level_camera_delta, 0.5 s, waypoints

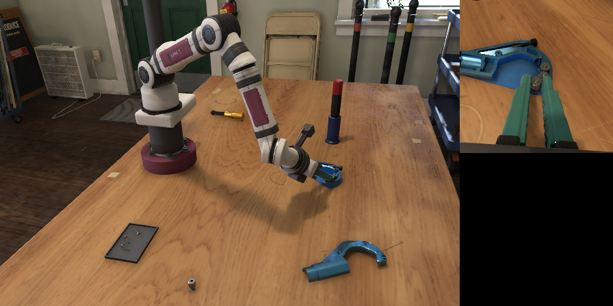R 227 546 823, 61 62 49, 63 -1 -78, 13. Camera 581, -2 49 87, 100 5 0

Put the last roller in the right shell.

R500500500500500500515
